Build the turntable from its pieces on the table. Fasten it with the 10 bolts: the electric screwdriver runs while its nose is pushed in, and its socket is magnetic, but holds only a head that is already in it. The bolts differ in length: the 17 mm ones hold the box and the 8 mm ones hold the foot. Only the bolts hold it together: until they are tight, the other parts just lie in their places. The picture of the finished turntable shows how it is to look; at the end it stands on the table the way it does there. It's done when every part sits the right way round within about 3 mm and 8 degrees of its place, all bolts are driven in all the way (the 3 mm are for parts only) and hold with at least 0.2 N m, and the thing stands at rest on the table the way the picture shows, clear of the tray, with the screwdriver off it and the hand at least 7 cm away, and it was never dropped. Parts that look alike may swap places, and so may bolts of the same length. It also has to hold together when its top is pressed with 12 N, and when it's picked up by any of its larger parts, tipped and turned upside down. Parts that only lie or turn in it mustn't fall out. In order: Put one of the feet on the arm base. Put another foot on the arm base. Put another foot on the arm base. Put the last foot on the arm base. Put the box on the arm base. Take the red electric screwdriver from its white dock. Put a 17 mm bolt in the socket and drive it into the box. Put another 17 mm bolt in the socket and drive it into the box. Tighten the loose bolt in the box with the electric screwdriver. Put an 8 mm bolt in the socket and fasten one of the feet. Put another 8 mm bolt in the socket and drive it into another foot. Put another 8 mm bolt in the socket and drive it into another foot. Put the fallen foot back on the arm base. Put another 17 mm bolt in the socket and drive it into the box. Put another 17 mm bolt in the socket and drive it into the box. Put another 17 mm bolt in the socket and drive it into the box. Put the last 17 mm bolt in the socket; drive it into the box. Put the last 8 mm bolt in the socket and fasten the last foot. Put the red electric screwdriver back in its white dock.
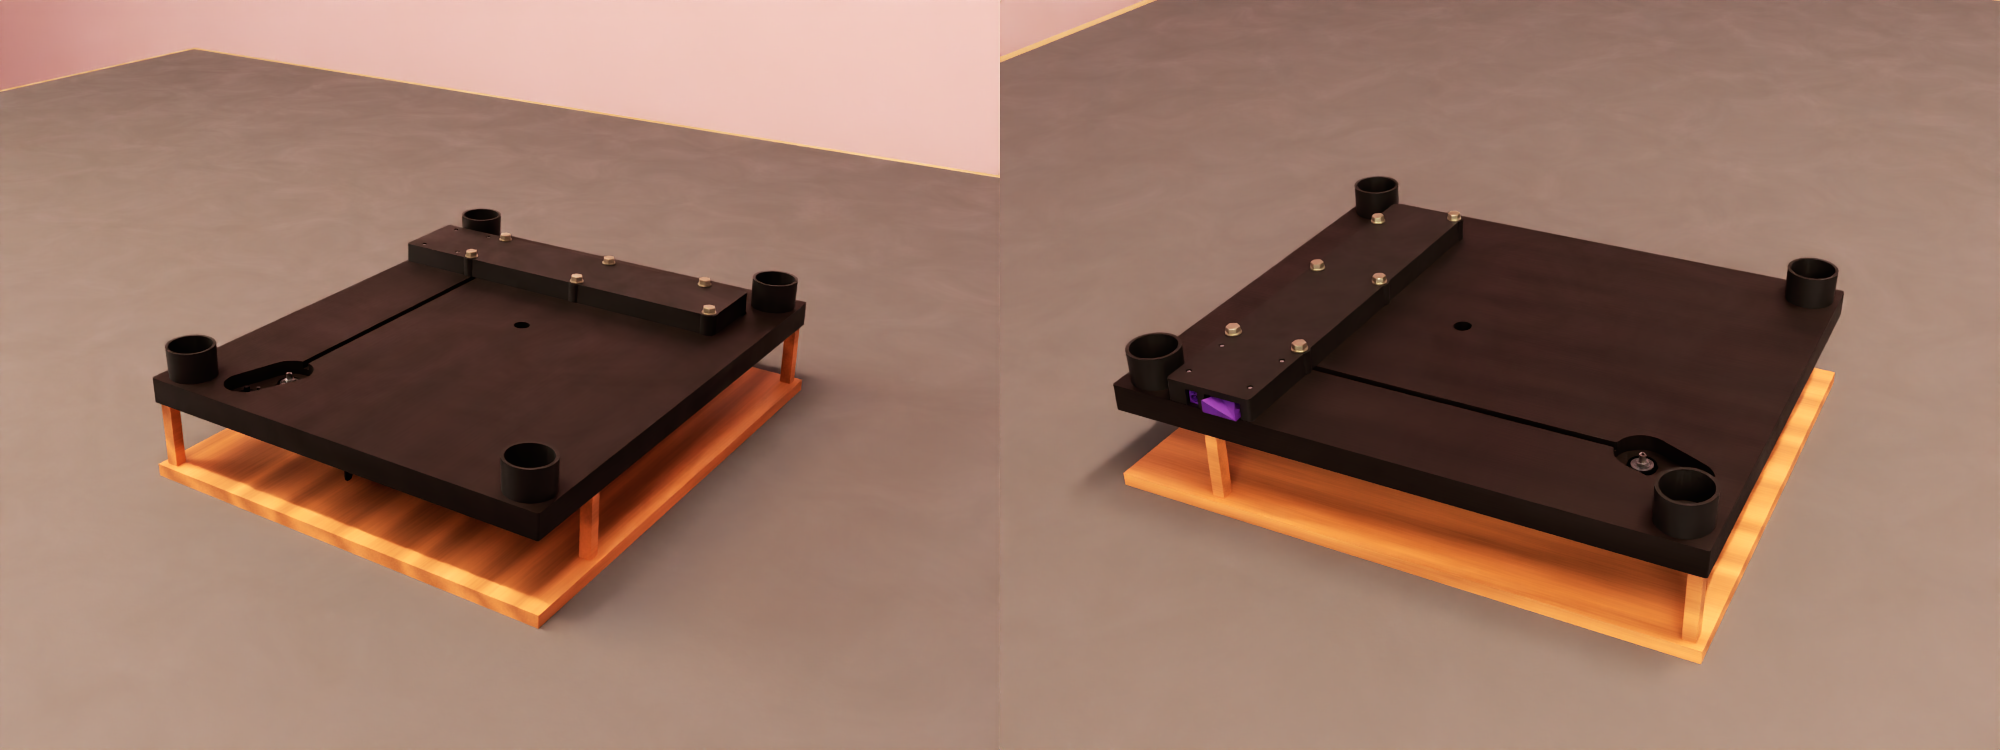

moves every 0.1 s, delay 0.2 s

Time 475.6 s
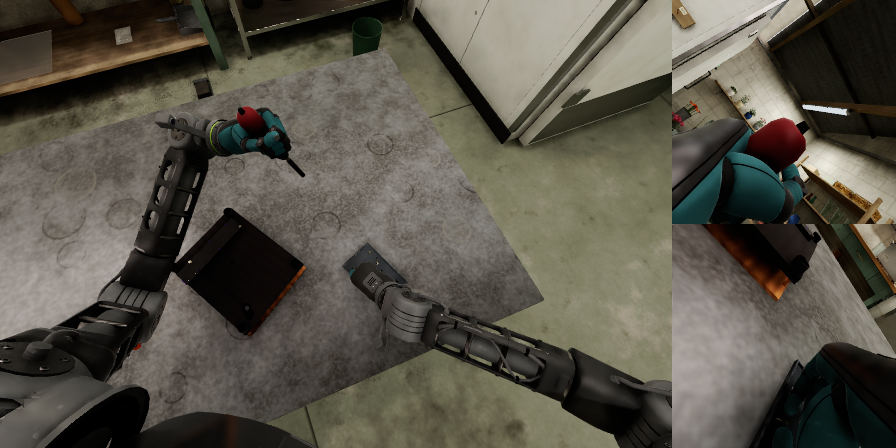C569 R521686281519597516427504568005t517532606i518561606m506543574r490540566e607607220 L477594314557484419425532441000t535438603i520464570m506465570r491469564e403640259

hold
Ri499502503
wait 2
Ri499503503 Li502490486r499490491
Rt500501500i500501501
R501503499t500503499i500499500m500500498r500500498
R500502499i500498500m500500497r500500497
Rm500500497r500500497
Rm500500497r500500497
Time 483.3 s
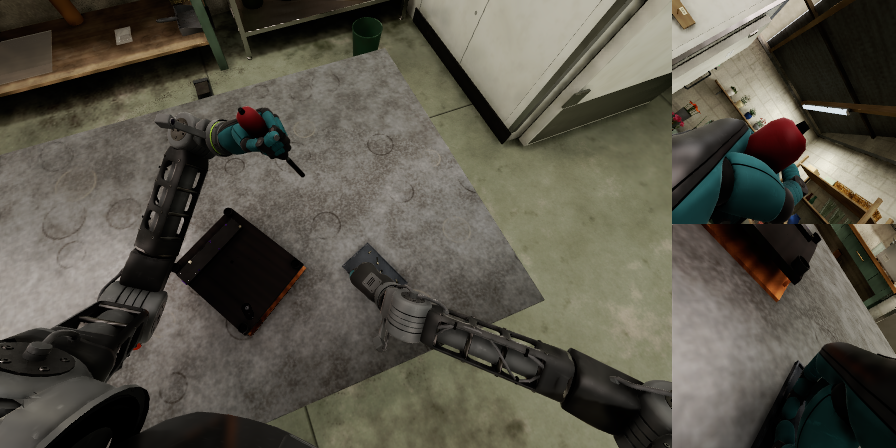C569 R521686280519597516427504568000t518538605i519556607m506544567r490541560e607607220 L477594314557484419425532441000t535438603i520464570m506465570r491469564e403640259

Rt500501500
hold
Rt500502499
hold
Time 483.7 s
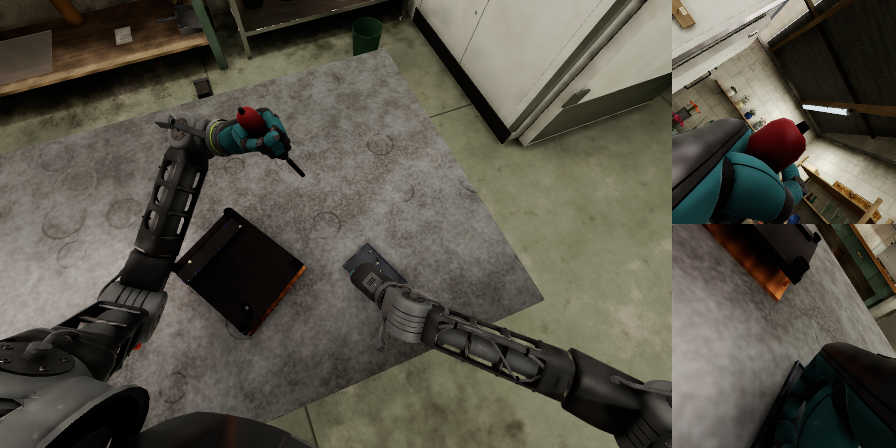C569 R521686280519597515427504568000t518538606i519556607m506544567r490541560e607607220 L477594314557484419425532441000t535438603i520464570m506465570r491469564e403640259

hold
hold
hold
hold
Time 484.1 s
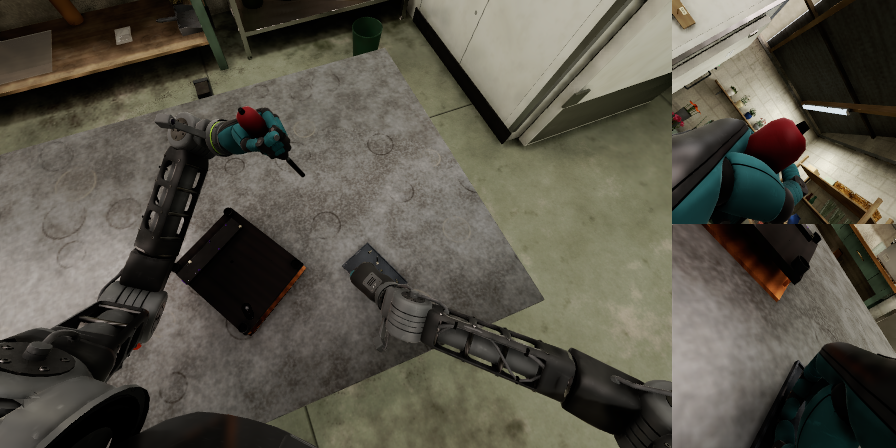C569 R521686280519597515427504568000t518538606i519556607m506544567r490541560e607607220 L477594314557484419425532441000t535438603i520464570m506465570r491469564e403640259

hold
Lm499492488
hold
hold
Li502490485
hold
Lm500491488
hold
Ri500498499
Rt500503499m500500499 Lm501491488
Rr500500499
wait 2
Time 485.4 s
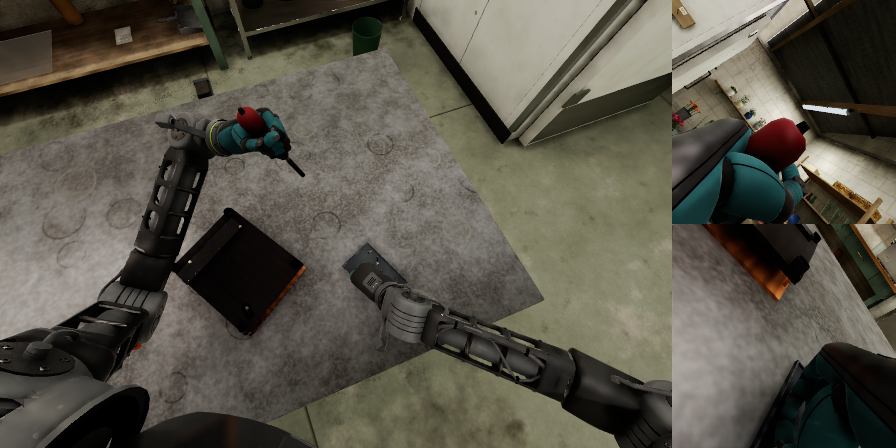C569 R521686280520597515427504568000t518538606i519556607m506544567r490541560e607607220 L477594314557484419425532441000t535438603i520464570m506465570r491469564e403640259

hold
hold
hold
hold
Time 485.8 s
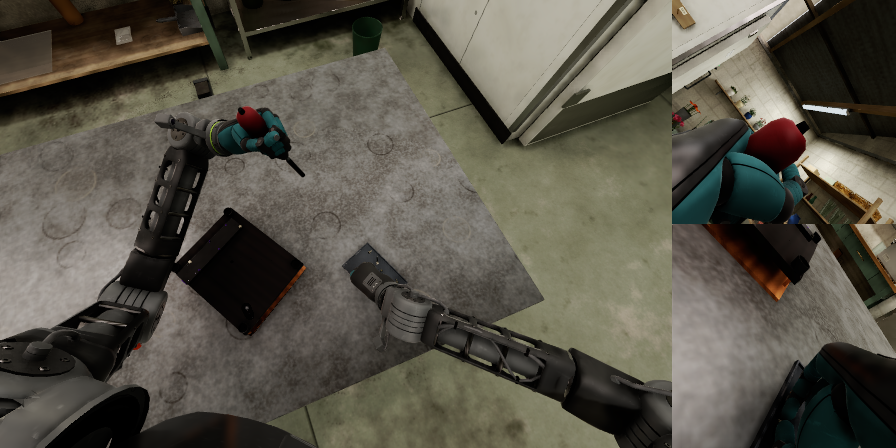C569 R521686280520597515427504568000t518538606i519556607m506544566r490541559e607607220 L477594314557484419425532441000t535438603i520464570m506465570r491469564e403640259

Lm500491488
hold
hold
hold
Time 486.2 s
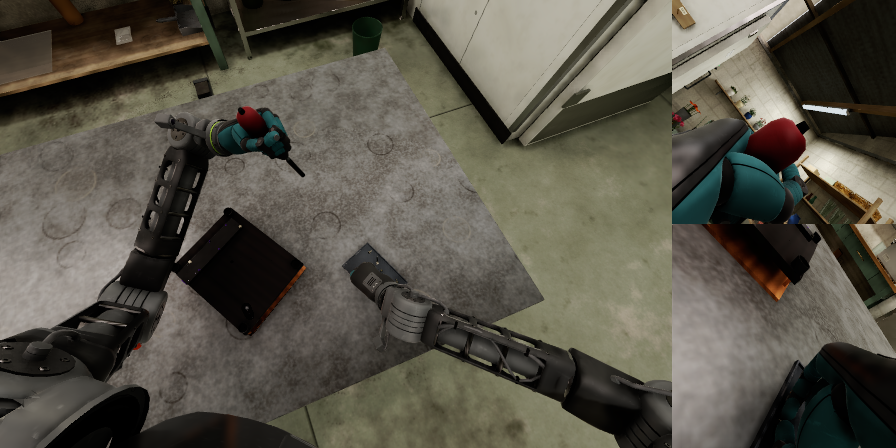C569 R521686280520597515427504568000t518538606i519556607m506544566r490541559e607607220 L477594314557484419425532441000t535438603i520464570m506465570r491469564e403640259

hold
Rm500500499 Lr499490491
Rr500501499
Rt501503498
Li502490486
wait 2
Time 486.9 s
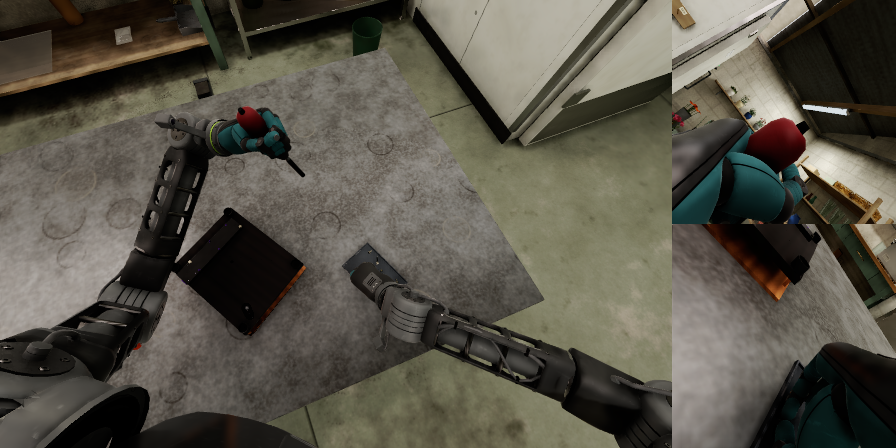C569 R521686280520597515427504568000t518538606i519556607m506544565r490542558e607607220 L477594314557484419425532441000t535438603i520464570m506465570r491469564e403640259

hold
Ri500497499
hold
Rt500504498
Rm500500499
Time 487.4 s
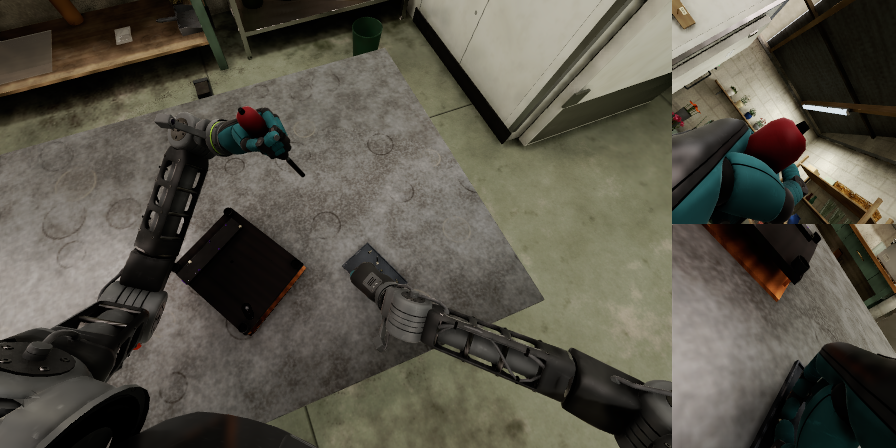C569 R521686280519597515427504568000t518538606i519556607m506544565r490542558e607607220 L477594314557484419425532441000t535438603i520464570m506465570r491469564e403640259

hold
Lm499491489
hold
hold
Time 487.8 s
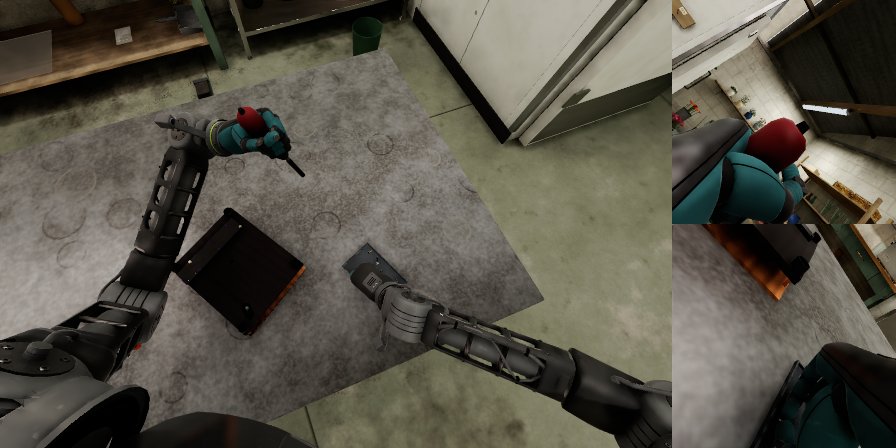C569 R521686280519597515427504568000t518538606i519556607m506544565r490542558e607607220 L477594314557484419425532441000t535438603i520464570m506465570r491469564e403640259

Rr500500499
hold
Lm500491488
Ri501496499
Ri501496498m500501499
R500500500t501505497r500501499
R500499499m500501499 Li501490486m501491488
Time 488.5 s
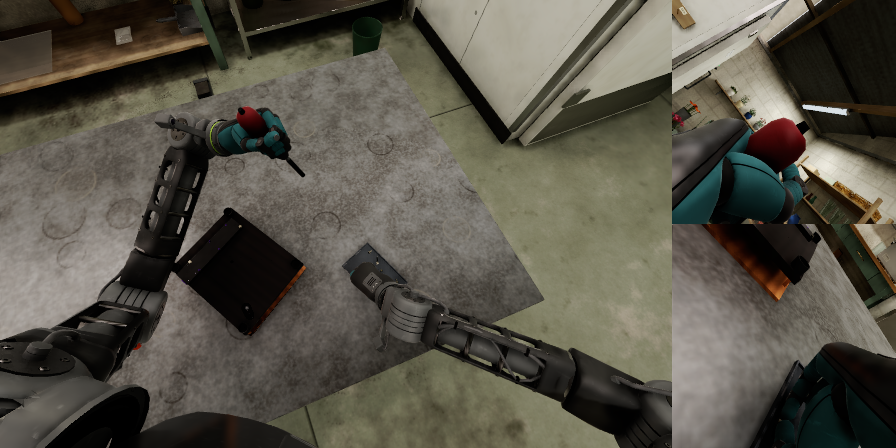C569 R521686281519597515427504568000t518538606i519556607m506544564r490542557e607607220 L477594314557484419425532441000t535438603i520464570m505465570r491469564e403640259

R500496499
R499494500t500505498m500500499
R499494501
R499493501
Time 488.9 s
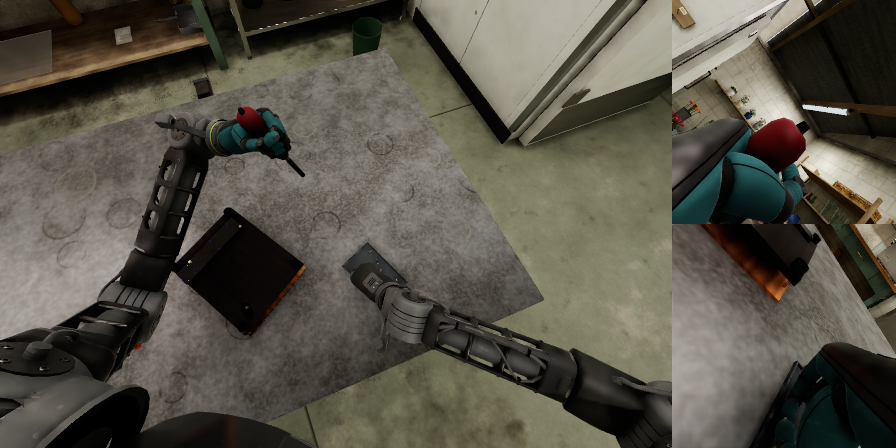C569 R521685280520597515427504568000t518539606i519555607m506545563r490543556e607607220 L477594314557484419425532441000t535438603i519464570m506465570r491469564e403640259

R500493501
R500496500t501504498
hold
hold
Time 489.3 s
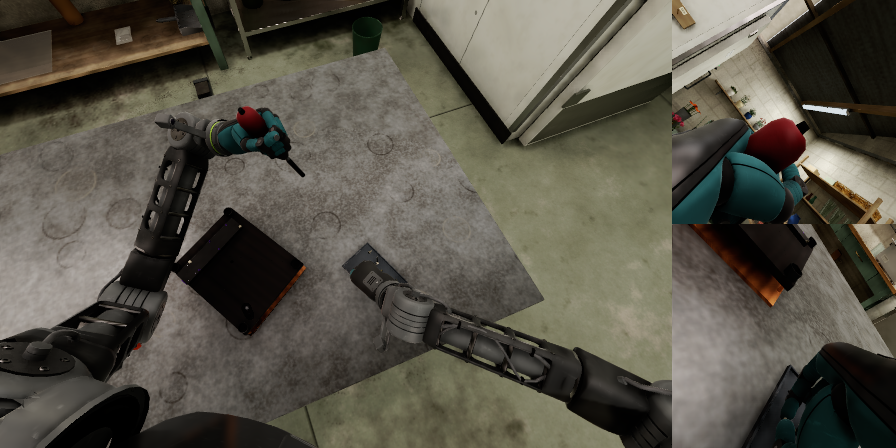C569 R521682280520597515427504568000t518539606i519556608m506545563r490543556e607606220 L477594314557484419425532441000t535438603i519464570m506465570r491469564e403640259

R500500500
hold
hold
Lm500492488
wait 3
Ri501495498
Li502490485
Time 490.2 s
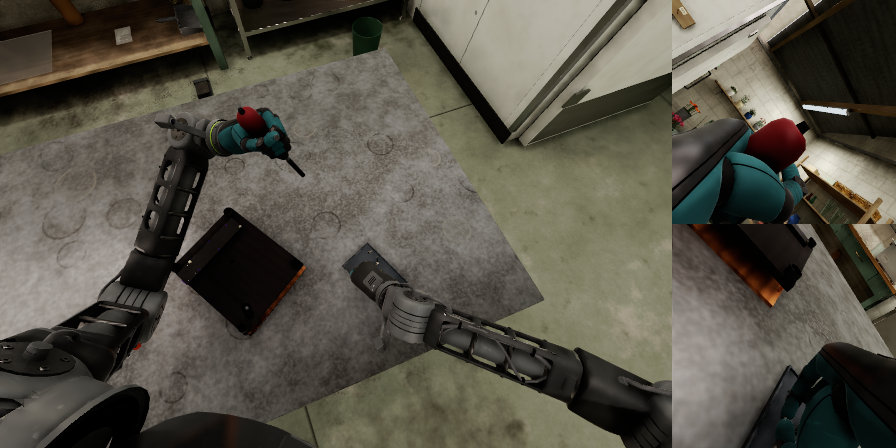C569 R521682280520597515427504568000t518539606i519556608m506545563r490543556e607606220 L477594314557484419425532441000t535438603i519464570m506465570r491469564e403640259

hold
hold
Ri500496497
hold
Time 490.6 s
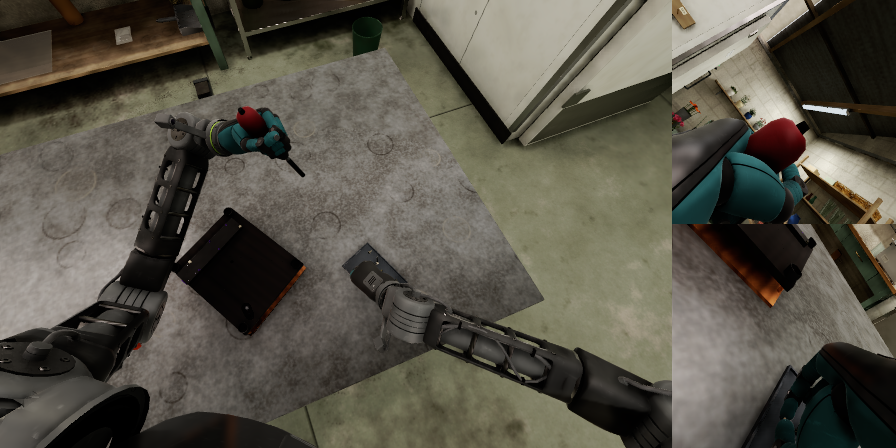C569 R521682280520597515427504568000t518539606i519555608m506545563r490543556e607606220 L477594314557484419425532441000t535438603i520464570m506465570r491469564e403640259

Lr499489492
hold
hold
hold
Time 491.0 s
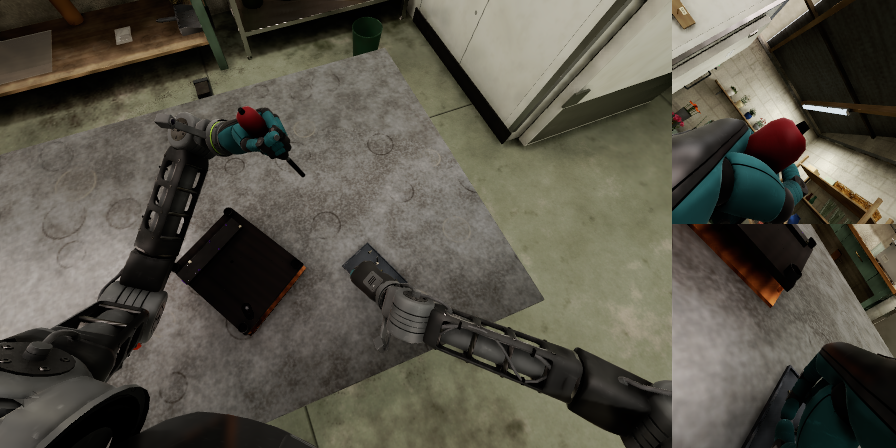C569 R521682280520597515427504568000t518539606i519555608m506545563r490543556e607606220 L477594314557484419425532441000t535438603i520464570m506465570r491468564e403640259

Lr499490491
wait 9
Lr500490491
hold
R501500500500499500500t500503499 Li502490486
R503500500500495500500i501497498m500500501
R506500500500490500500t500502499r500499501
R509500500500485500500m500499502 Lm499491488
R510500500500482500500m500499502r500499502e509474507
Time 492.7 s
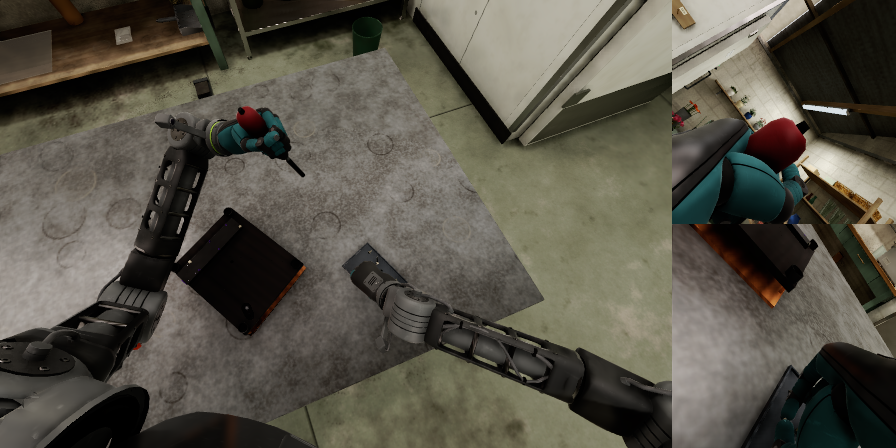C569 R521682280519597516425504566000t518539606i519555608m506545563r490543556e608605220 L477594314557484419425532441000t535438603i520464570m506465570r491468564e403640259

R511500500500482500500m500499502
R510500499500482501500i500498499m500500502r500499502 Lr499490491
R510500498499481501500t500501500 Lm500491488
R510500498499481500500m500500502
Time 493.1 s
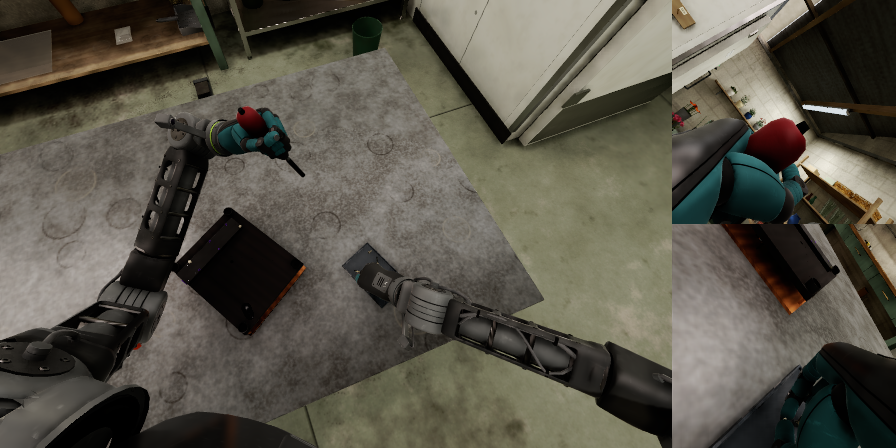C569 R525682280515597520411504545000t518539606i519555607m506544565r490542558e612595222 L477594314557484419426532441000t535438603i520464570m505465570r491468564e403640259

R509500499500481500500r500500501e493460526
R508500499499482500500t500502499e487459529 Le500501500
R506499499499486500500
R506498503500490499500e487474518
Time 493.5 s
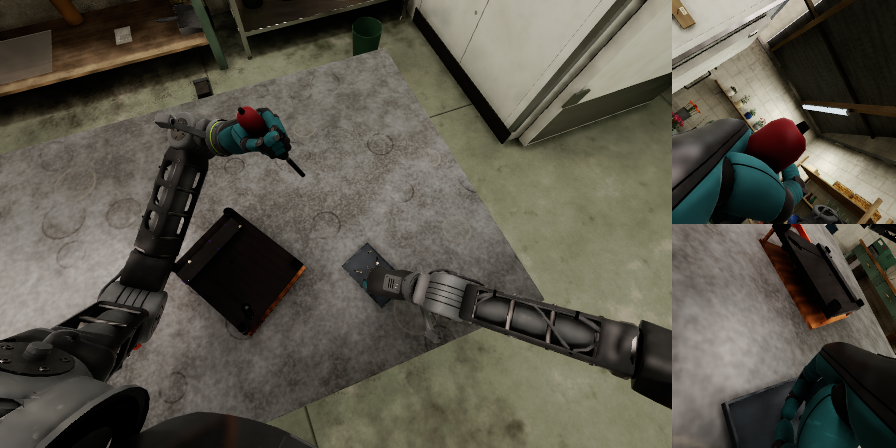C569 R529682279508597523402504518000t518539606i519555608m506544567r490541559e611580230 L477594314557484419425532441000t535438603i520464570m505465570r491468564e403640260

R507500502500491499500 Lm501491488
R507500499500488500500
R509500498499484500500
R511499499500482500500 Lr499490490
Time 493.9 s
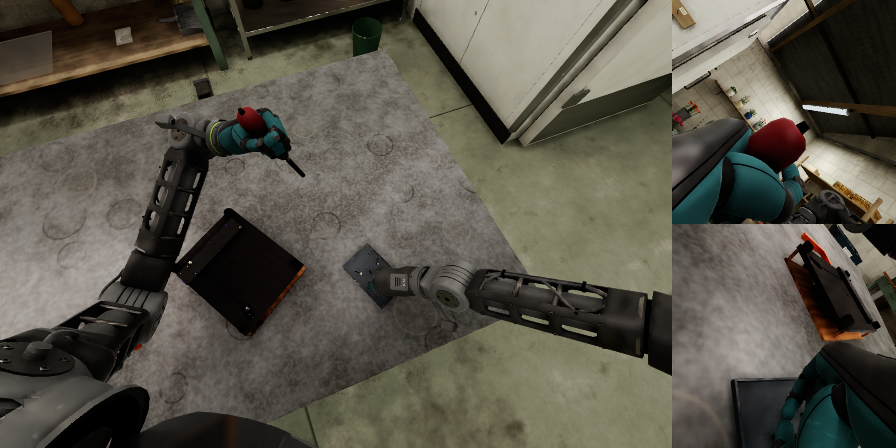C569 R532682280505597524400505501000t518539606i519555608m506544567r490541560e608571236 L477594315557484419426532441000t535438603i520464570m505465570r491468564e404640259

R511499501500481501500 Li501490486
R510500500500481500500e501511495
R509500500500481500500
R509500500500481500500
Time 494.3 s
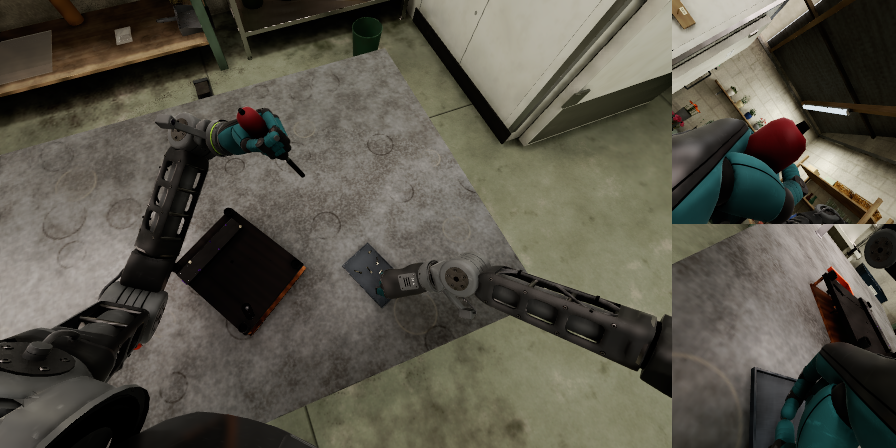C569 R536682279498597524403504476000t518539606i519555608m506544567r490541560e613582227 L477594314557484419426532441000t535438603i520464570m506465570r491469564e404640259

R509500500500481500500 Lr499490491
R510500500500481500500r500500501e496502506 Lm500491489
R511500500500482500500
R511500500500482500500
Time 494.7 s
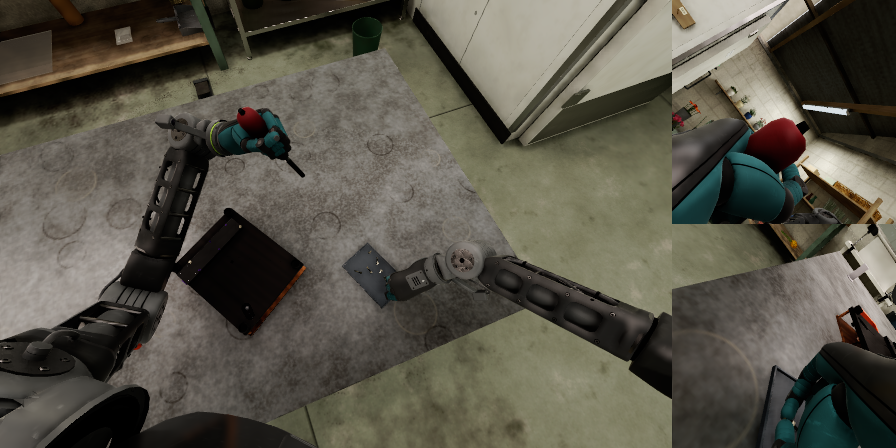C569 R539682279491597522414503450000t518539606i519555608m506544567r490541560e612585228 L477594314557484419425532441000t535438603i520464570m506465570r491469564e404640259

R510500500500482500500
R509499501500481499500e493498511
R509499501500481499500
R510499501500482500500
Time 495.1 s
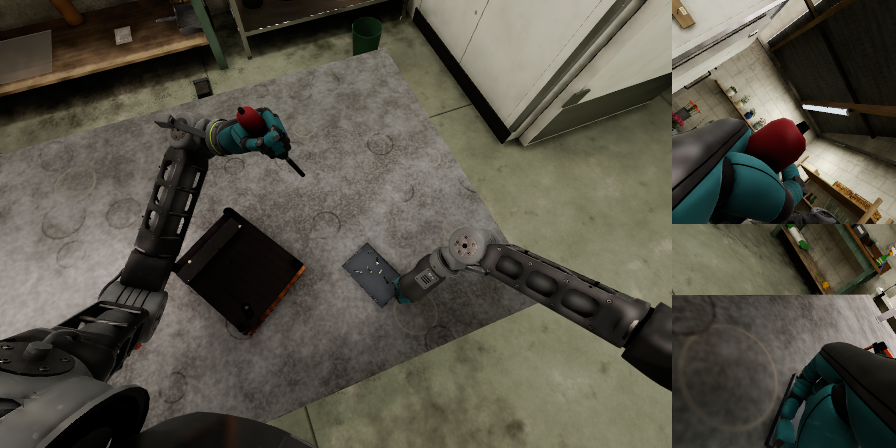C569 R544682279485597519431503428000t518539606i519555608m506544567r490541561e610585230 L477594314557484419425532441000t535438603i519464570m506465570r491469564e404640259

R510500500500482500500
R511501500500482499500e492498510
R510501501500481499500
R508505501500484500500
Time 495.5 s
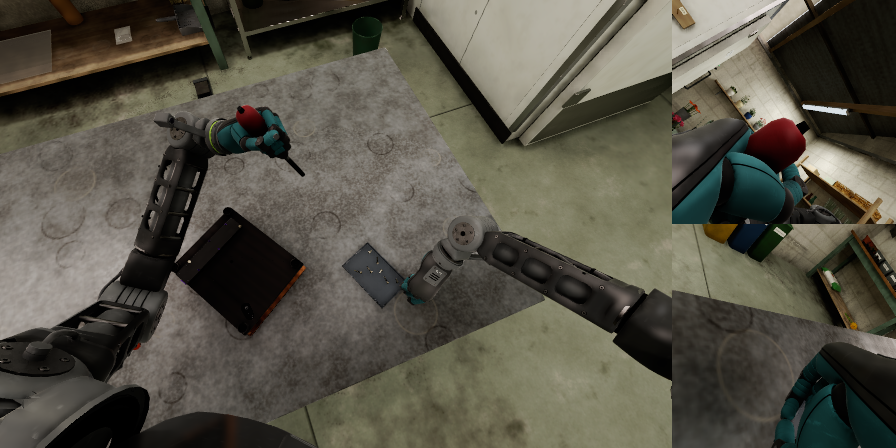C569 R548681279480597514453503412000t518539606i519555608m506544567r490541561e607585234 L477593314557484419425532441000t535438603i519464570m506465570r491469564e404640260

R506512501499489500500
R503513500499494500500 Lm499492488
R500510499t500501500
R499505499501499499500i500499499 Li502490485
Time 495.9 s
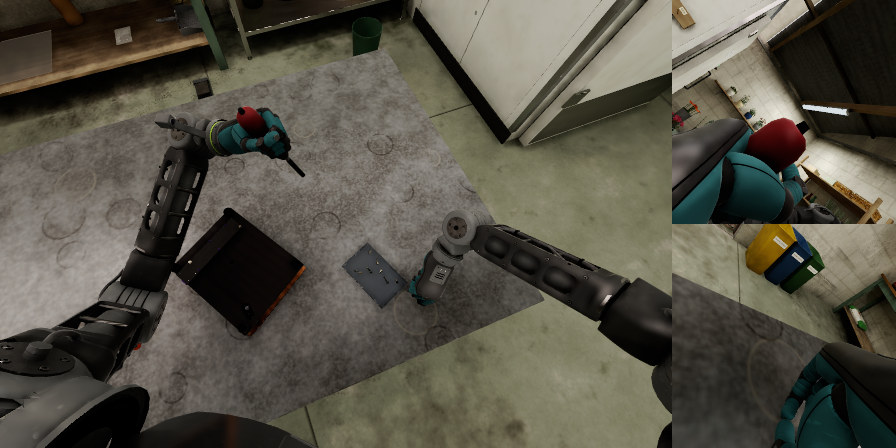C569 R552684279478597509474503403000t518539606i519555608m506544567r490541561e604586238 L477594314557484419426532441000t535438603i519464570m506465570r491469564e404640259

R500502500t500499500i500501500
Rt500497500i500503500 Lm500491488
Rt500495500i500505500
Rt500495500i499505500m500500502r500500502
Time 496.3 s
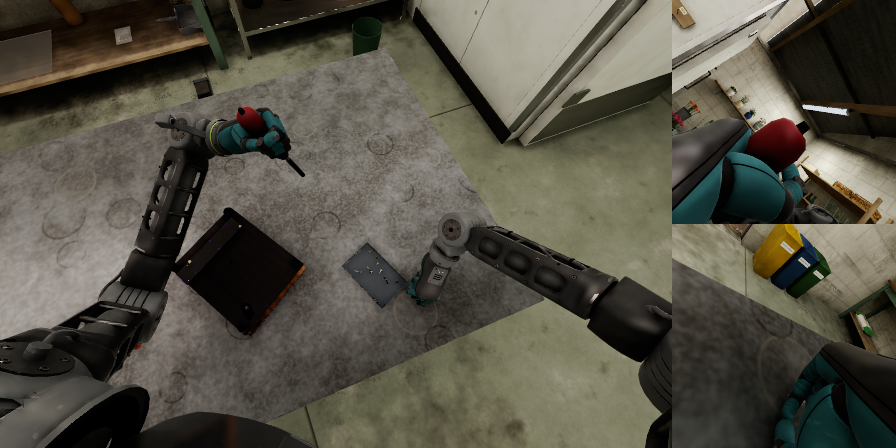C569 R552687278478597509477504403000t518539606i519556608m506544567r490541561e603588238 L477594314557484419425532441000t535438603i520464570m505465570r491469564e404640259

Rm500500504r500499503
Rt500498500m500500505r500499504 Lm501491488
R500500500m500499503
Rm500500502r500500502
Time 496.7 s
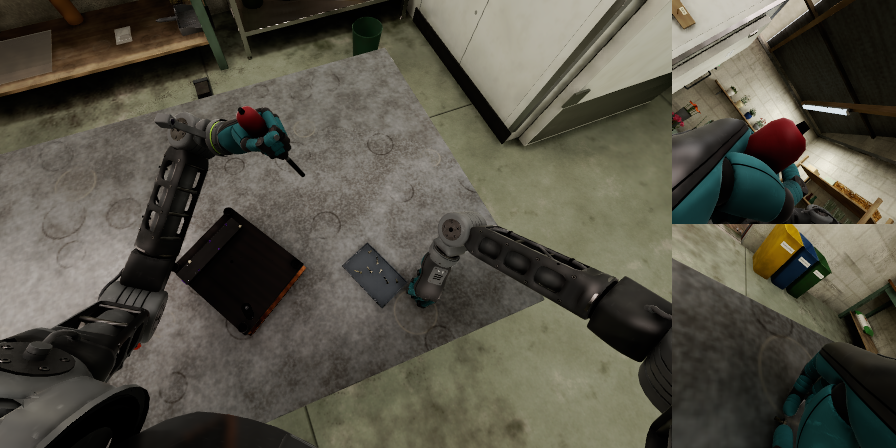C569 R552687278478597509477504403004t518534606i518561608m506544570r490541563e603588238 L477594314557484419425532441000t535438603i520464570m505465570r491469564e404640259

Rm500500502
R500497501500501500500
R500492501e502493500
R500490501499506500500
R501492501498513499500
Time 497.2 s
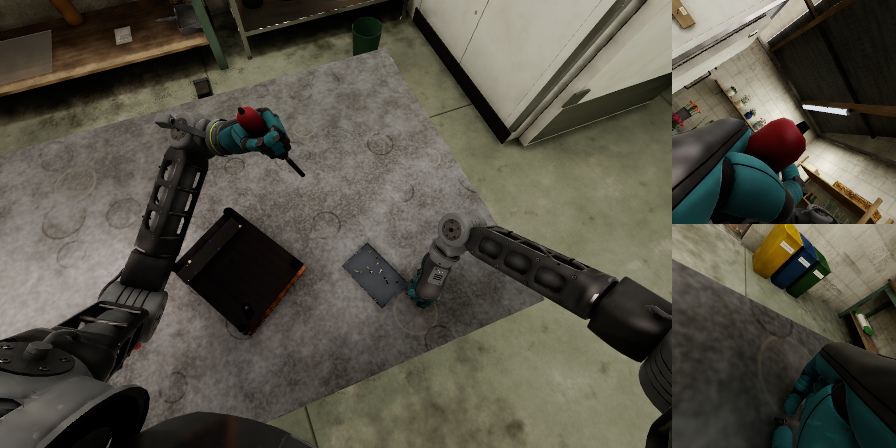C569 R552686278478597509477504403005t518533606i518562608m506543574r490541566e603587238 L477594314557484419425532441000t535438603i520464570m506465570r491469564e404640259

R501495500498517498500 Li502490486
R500497499498518497500
R501499499498518497500e508496492
R501499500498518498500
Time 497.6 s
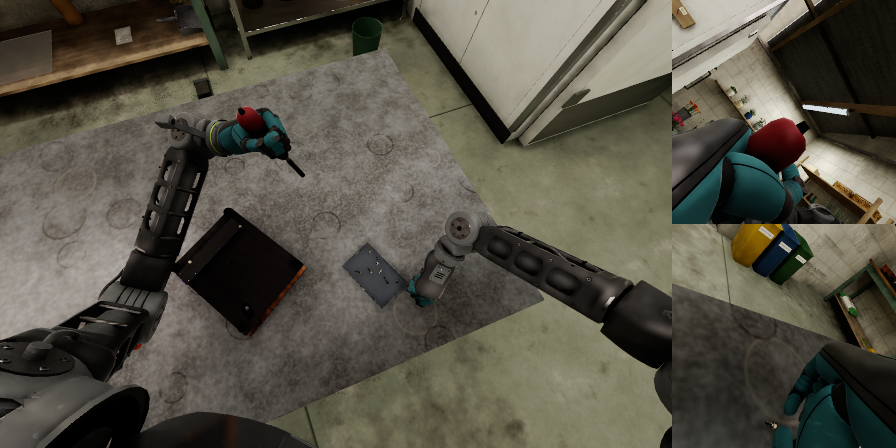C569 R552683279481598510461502408005t518533606i518562608m506543574r490541566e605586236 L477594314557484419426532441000t535438603i520464570m506465570r491469564e404640259

R501499500498519498500 Lr500489491
R502499499498519498500
R502499498498518499500e508497490 Lm500491488
R502499499498518499500
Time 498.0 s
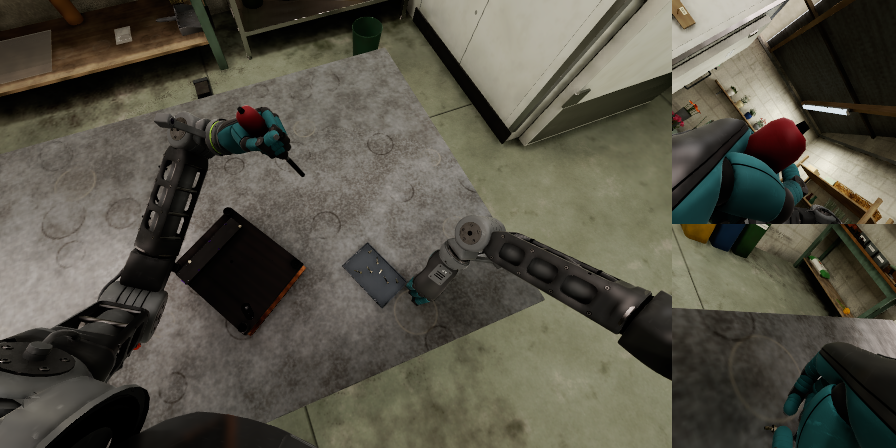C569 R552682278488599511438502422005t518533606i518562608m506543574r490541566e609584232 L477594314557484419426532441000t535438603i520464570m506465570r491469564e404640259

R502500500497518499500
R501500500497518499500
R501500500497518499500
R502500500497518499500e506496492
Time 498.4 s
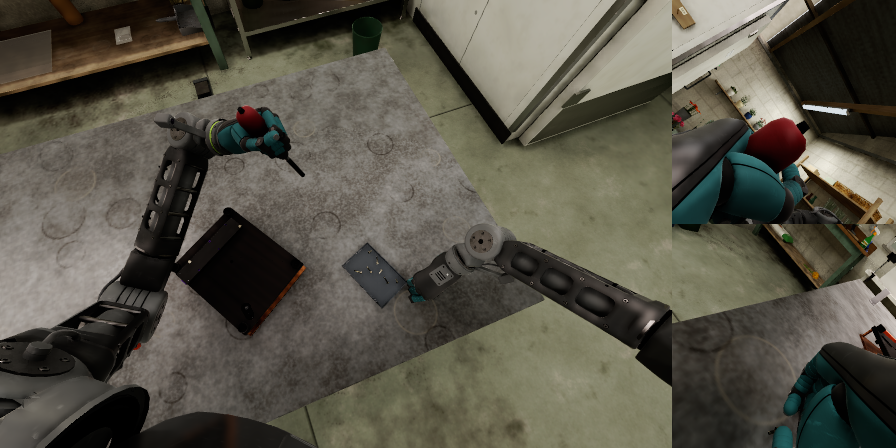C569 R554682278494599510419501442005t518533606i518562608m506543574r490541566e612584228 L477594314557484419426532441000t535438603i520464570m506465570r491468564e404640259

R502499500497518499500 Lr499490491
R502498500497518500500
R502499500497518500500
R502500500497518500500 Lm499491489
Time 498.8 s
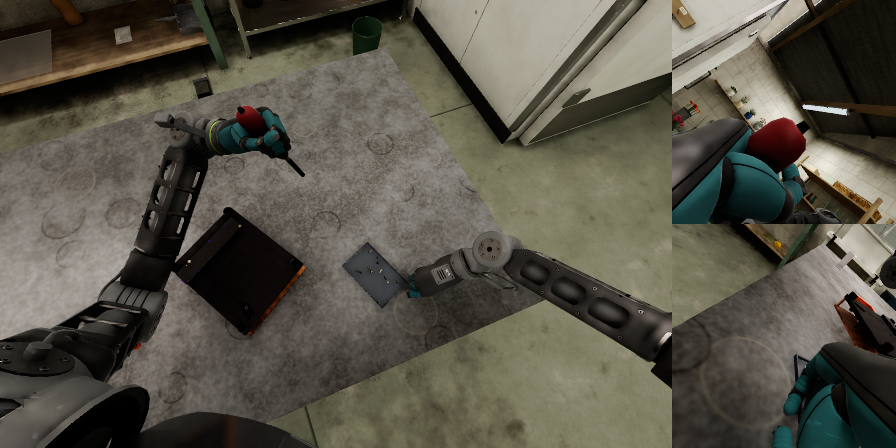C569 R554682278498600507406500466005t518533606i518562608m506543574r490541566e614582224 L477594314557484419425532441000t535438603i520464570m506465570r491468564e404640260

R502499500498518500500e505494491
R502499500498518501500 Li501490486
R502499500497518501500
R502501499497518501500
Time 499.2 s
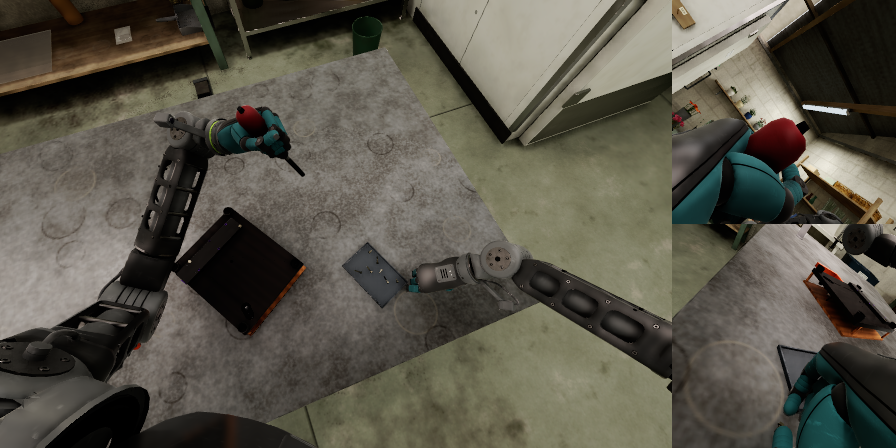C569 R555681277499600503400500492005t518533606i518562608m506543574r490541566e617581220 L477593314557484419426532441000t535438603i520464570m505465570r491468564e404639259

R502500500497518501500
R502499501497518501500e504493495 Lm500491488r499490491
R502499501498518501500
R502499500498518502500e505498489
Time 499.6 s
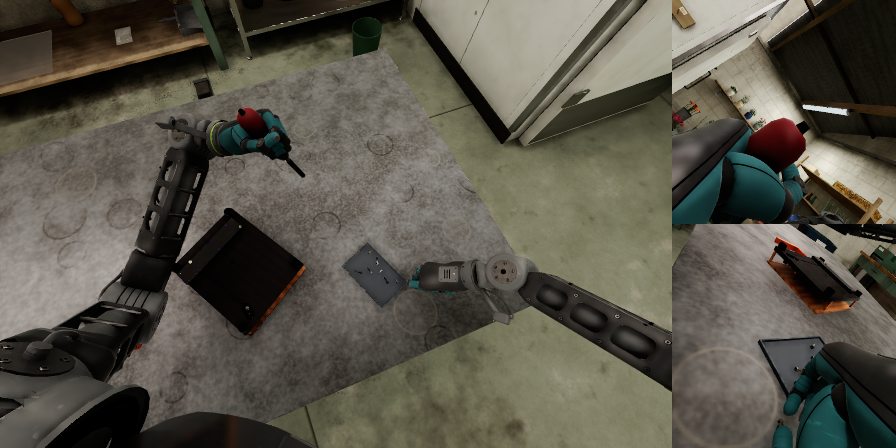C569 R556682277498600499402499519005t518533606i518562608m506543574r490541566e619580216 L477594314557484419426532441000t535438603i519464570m505465570r491468564e404640259

R502499499498518502500e505501487 Lm501491488
R502499499497518502500e504500488
R502498500498518502500e503498490
R502499501498519502500e503496493
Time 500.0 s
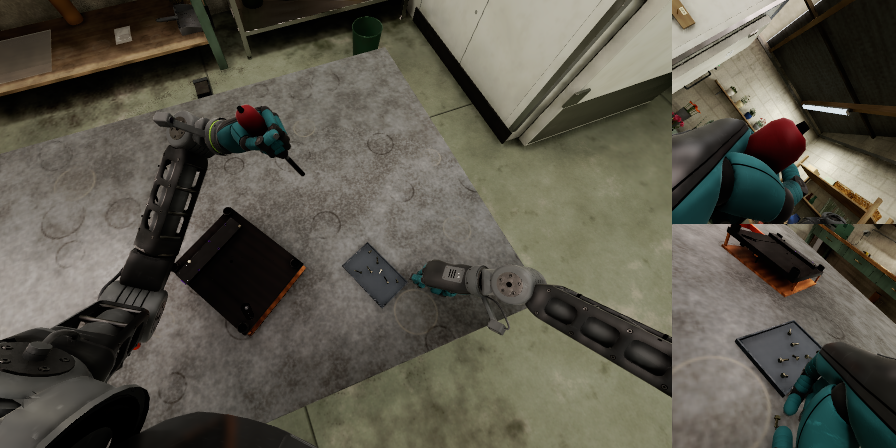C569 R557681277495600496411498545005t518533606i518562608m506543574r490541566e621578212 L477593314557484419425532441000t535438603i519464570m505465570r491468564e404640260

R502501500498519502500e502494496
R503499500498518502500e502492498
R503499500498518503500e502495495
R501500500499517503500
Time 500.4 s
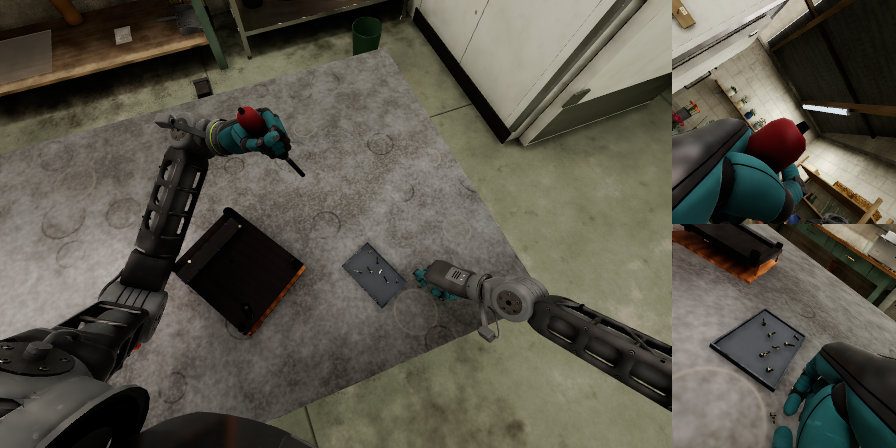C569 R557681277491599495427497568005t518533606i518562608m506543574r490541566e622577209 L477594314557484419426532441000t535438603i519464570m506465570r491468564e404640259

R501499500499517503500
R502500500499518503500
R504499500499519503500 Li502490486
R504499499499519503500
